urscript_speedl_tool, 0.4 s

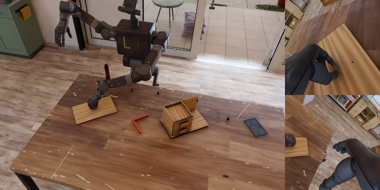R -532 820 1421, 0 100 0, -26 0 -96, 96, tips 15 -12 123, 21 106 124, 4 106 125, -13 107 122, -28 104 102. L -381 1275 1215, 0 100 0, 90 0 43, 4, tips 15 -34 124, 16 -61 125, 6 -44 67, -10 -40 59, -21 -39 54. Base. Camera 2065, -1 69 73, 100 1 0

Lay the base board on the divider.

speedl(in_tool([0.000, 0.000, 0.000, 0.00, 0.00, 0.00]), a=5) # right
rq_move(0) # right
set_thumb([0.000, 0.000, 0.000]) # right
set_index([0.000, 0.000, 0.000]) # right
set_middle([0.000, 0.000, 0.000]) # right
set_ring([0.000, 0.000, 0.000]) # right
set_little([0.000, 0.000, 0.000]) # right
speedl(in_tool([0.001, 0.001, -0.046, 0.00, 0.00, 0.00]), a=5) # left
rq_move(255) # left
set_thumb([0.000, 0.000, 0.000]) # left
set_index([0.000, 0.000, 0.000]) # left
set_middle([0.000, -0.003, -0.009]) # left
set_ring([-0.002, -0.004, -0.005]) # left
set_little([-0.002, -0.005, -0.006]) # left
set_base([0.000, 0.000, 0.000])
